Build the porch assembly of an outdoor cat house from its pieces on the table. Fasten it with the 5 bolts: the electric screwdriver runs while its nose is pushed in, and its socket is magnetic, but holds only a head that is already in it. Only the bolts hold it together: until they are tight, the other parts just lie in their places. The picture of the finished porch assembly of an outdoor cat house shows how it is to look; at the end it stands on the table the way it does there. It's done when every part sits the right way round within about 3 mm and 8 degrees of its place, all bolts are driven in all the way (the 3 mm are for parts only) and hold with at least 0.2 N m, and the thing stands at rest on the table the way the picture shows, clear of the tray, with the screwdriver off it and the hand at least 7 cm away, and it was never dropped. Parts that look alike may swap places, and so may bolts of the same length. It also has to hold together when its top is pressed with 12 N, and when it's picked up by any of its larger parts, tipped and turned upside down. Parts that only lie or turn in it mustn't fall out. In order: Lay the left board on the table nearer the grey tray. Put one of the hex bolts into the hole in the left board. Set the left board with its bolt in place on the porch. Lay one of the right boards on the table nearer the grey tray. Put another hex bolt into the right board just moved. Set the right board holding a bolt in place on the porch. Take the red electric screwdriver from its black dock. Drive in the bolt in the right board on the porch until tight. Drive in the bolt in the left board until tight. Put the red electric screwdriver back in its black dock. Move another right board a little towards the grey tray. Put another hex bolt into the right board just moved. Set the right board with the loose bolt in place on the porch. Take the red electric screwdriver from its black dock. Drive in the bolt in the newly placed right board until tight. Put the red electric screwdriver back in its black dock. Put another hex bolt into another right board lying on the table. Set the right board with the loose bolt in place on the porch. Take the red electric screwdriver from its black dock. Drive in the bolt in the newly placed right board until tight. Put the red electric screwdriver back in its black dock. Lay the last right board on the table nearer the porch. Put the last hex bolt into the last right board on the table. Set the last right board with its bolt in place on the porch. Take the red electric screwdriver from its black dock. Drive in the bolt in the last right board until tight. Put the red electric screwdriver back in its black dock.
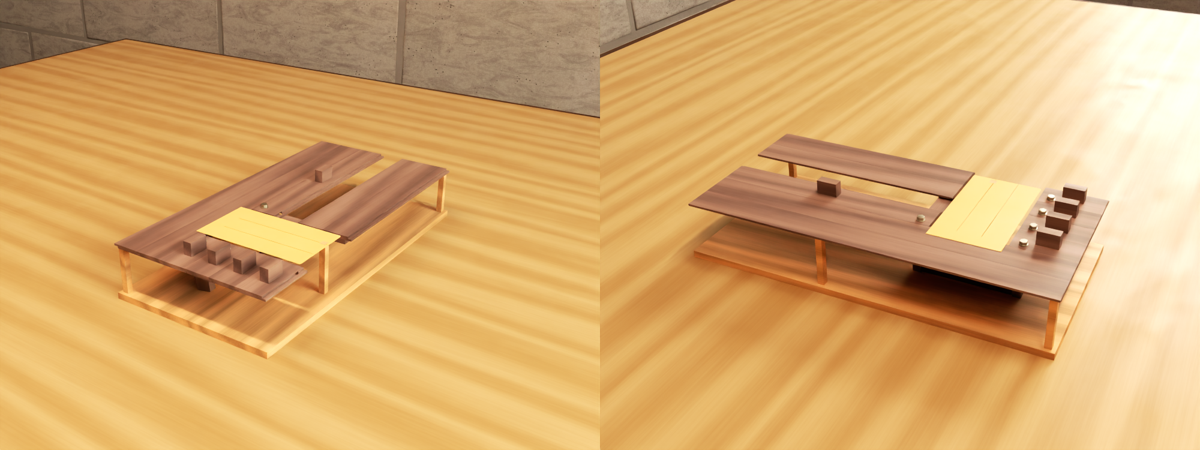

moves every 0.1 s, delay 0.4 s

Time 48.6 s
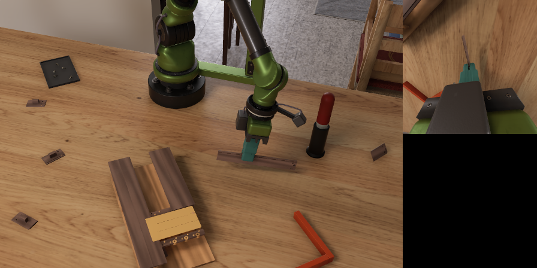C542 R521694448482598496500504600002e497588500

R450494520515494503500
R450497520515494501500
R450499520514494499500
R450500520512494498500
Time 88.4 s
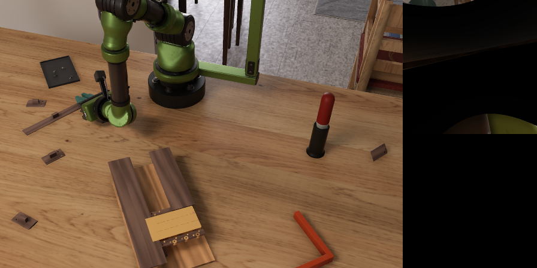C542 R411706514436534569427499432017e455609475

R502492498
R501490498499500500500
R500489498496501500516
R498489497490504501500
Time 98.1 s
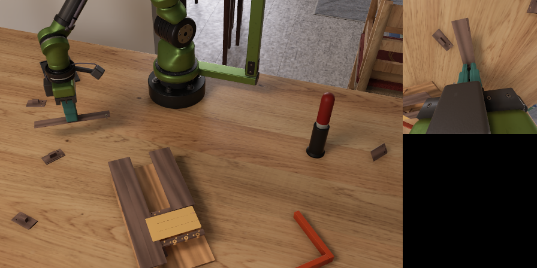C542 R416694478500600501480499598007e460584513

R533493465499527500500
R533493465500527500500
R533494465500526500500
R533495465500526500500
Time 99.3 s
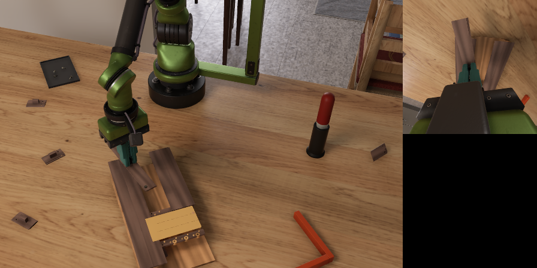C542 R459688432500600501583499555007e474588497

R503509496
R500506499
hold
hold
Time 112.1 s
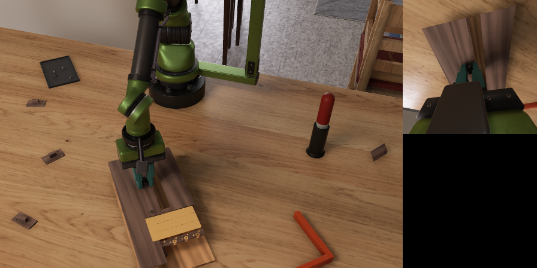C542 R466698427500600500594500534015e477593488

R501488499
R502486499501499500512
R507481500502497500500
R514476501504494500500
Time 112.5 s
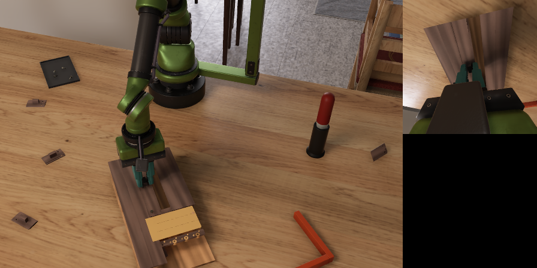C542 R466696427500600499594500534015e478592489

R522470501506491500500
R527465501508489500500
R531463502509488500500
R533463502509488500500
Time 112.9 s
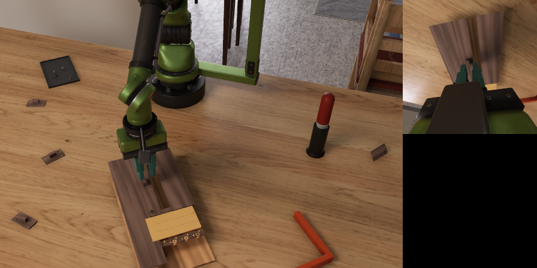C542 R468689427500600501593499537015e478591491

R534463502509487500500
R535464503509486500500
R536467504509486501500
R538471505508486501500
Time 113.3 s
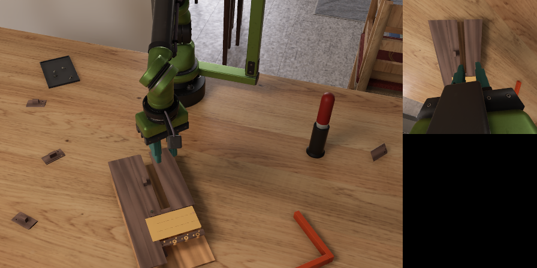C542 R480674428499599513586495552027e482589493

R540478505508485500500
R543485506507484500500
R545492507506483501500
R547496509505482501500
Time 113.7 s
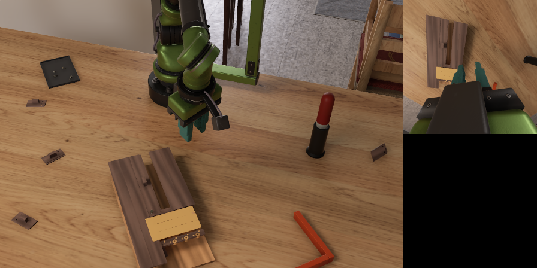C542 R496659429494597524573488567027e486591492

R548500509504482500500
R548501509503482499500
R547502510501482499500
R547502511499482498500
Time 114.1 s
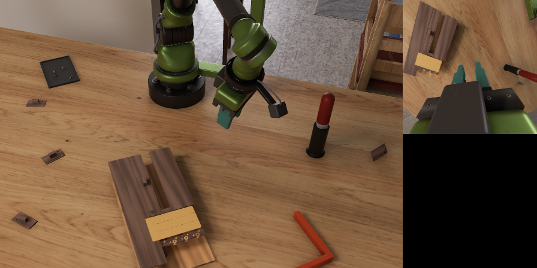C542 R517653433484594531552481583027e496596487

R547503512497483497500
R547503513496483497500
R547504513495483496500
R547506514495483495500
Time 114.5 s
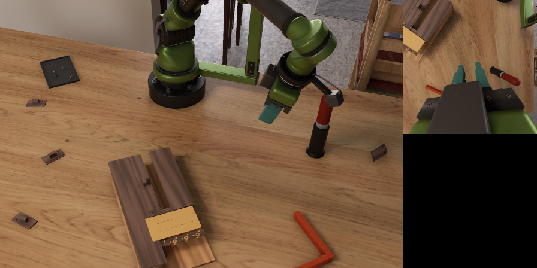C542 R535653437478593529531479593027e504599485

R546509514494483494500e510504503
R545514514493483493500e505503500
R542520514492485492500e503502499
R540525515492486492500
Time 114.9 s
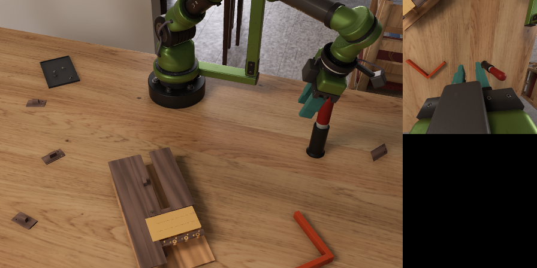C542 R556655442477596517505484599027e513602488

R536531514493486492500e502503498
R534534515493487492500
R533535514493488492500
R534536515493487492500e506507497
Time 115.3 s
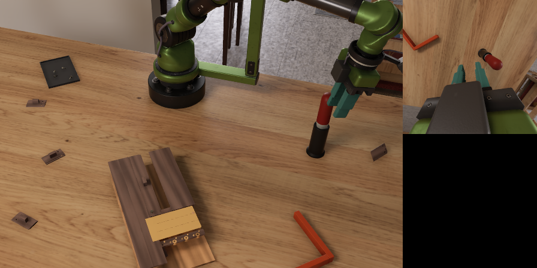C542 R574662449484599502480495598027e517604488

R533538515493487491500e505512491
R531538515493488491500
R528536513494489492500e508513493
R524533512494491493500e507516490
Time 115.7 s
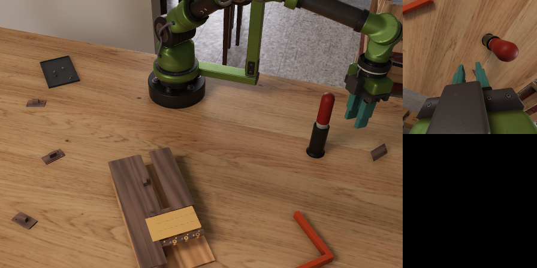C542 R589676455496599490461508592027e519606488

R517527507496494495500
R511522503498496497500
R506514500499498498500
R502508500
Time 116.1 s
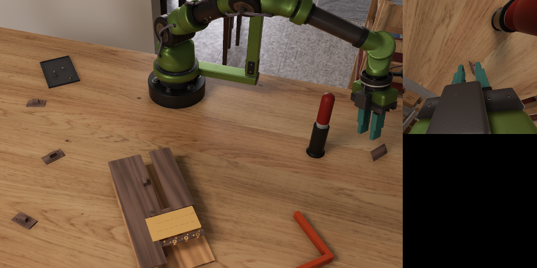C542 R602692462510598481448522582027e523611486

R500503500
hold
hold
hold
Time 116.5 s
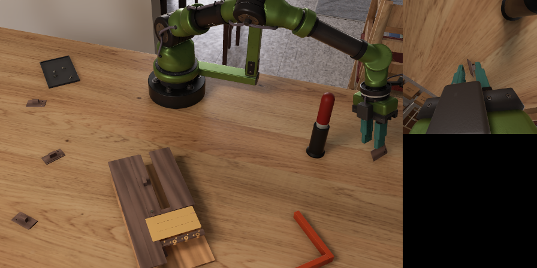C542 R607700463515596478445526579027e526617483

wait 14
R500502499500499500490
R500504499
R499507498
R500511497500499500500
R500512497
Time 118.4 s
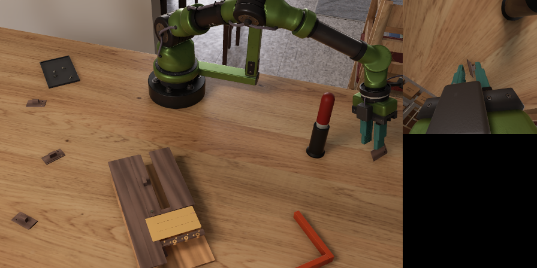C542 R607701463515596478445526579027e526617483

R501511497
R501509498
R501507499
R501504499
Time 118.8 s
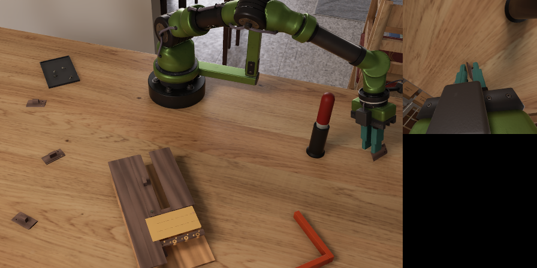C542 R607705462516596479443526578017e526619482

hold
R501500500
R501499500500500500483
R500500500
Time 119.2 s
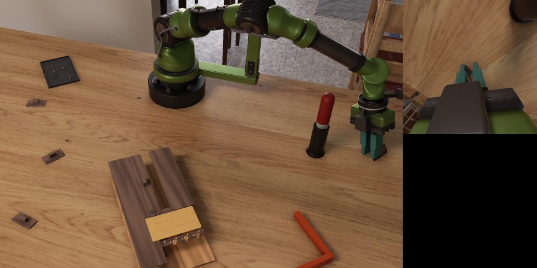C542 R607708461515596479443526578017e527621482

hold
hold
hold
hold
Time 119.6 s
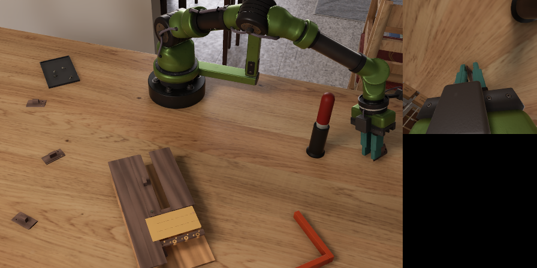C542 R607708461515596479443526578017e528621482

R499503502
hold
hold
R499502502
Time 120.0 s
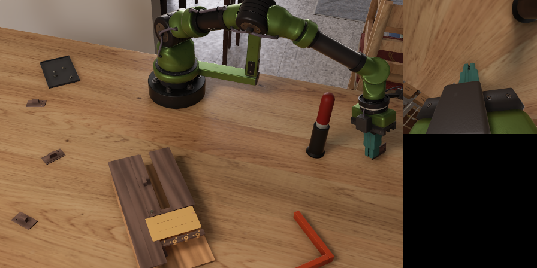C542 R607708461516596478443527578003e527621482

R499501502
hold
R499500501
hold
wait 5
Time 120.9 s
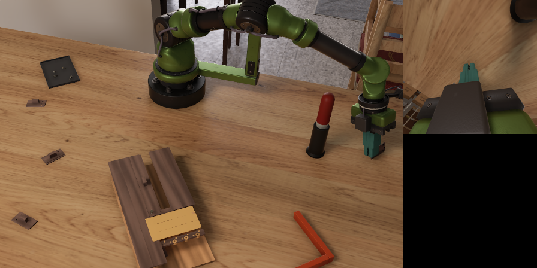C542 R607707461516596479443527578002e527620482

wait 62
R500499500
R500497501
R500493500
R500490500
R496486497500499501500
R491482493500499503500
R483478487501498505500
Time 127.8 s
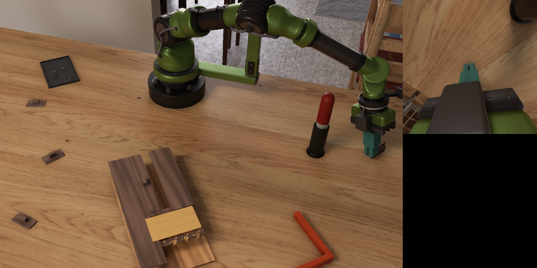C542 R607707461516596479443526578002e527620482

R476474481501496507500e484490495
R470472476502495508500
R467471473502495510500
R465470473502495510500
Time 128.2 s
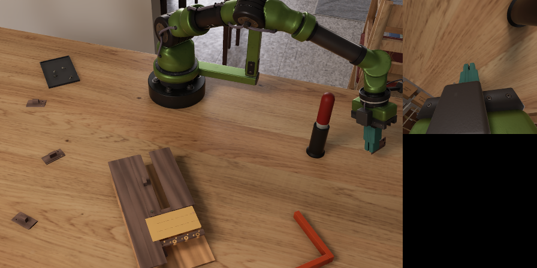C542 R605701460514597479442526577002e525617483

R464471474502495510500
R463471475503495509500
R461471477504494509500
R459472479505494509500
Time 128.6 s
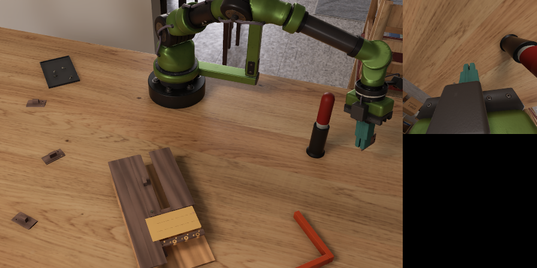C542 R593689450504598481435517574002e518612481

R459472480505494509500
R457475481505494508500
R456479482505493508500
R454485482506493507500e483496496
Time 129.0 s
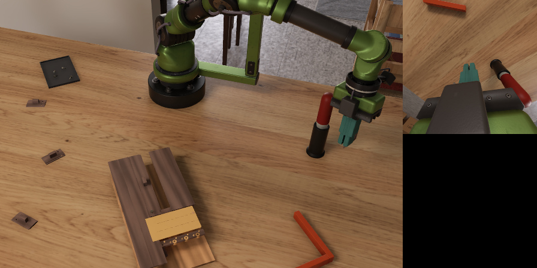C542 R577676439492599486427504569002e512608481

R453490484507493507500
R451495487507493506500
R449497489507493505500
R447498491507492504500
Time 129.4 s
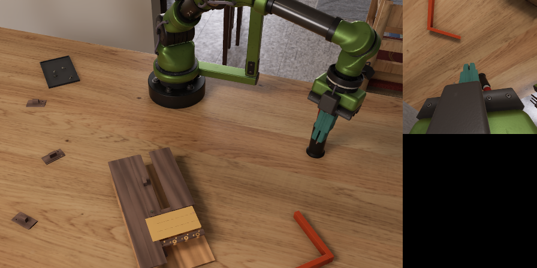C542 R559665431482598492422490561002e506604481

R447499493507492504500
R447499496507492503500
R447499498506492503500e474491506
R447500501505492502500
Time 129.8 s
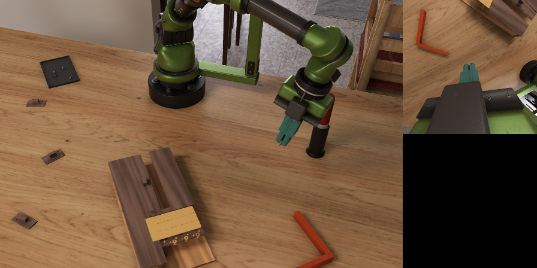C542 R535662425474596501416477550002e495600480

R447500504505491502500
R448500506504491501500
R448501509503491501500
R448502511502491502500
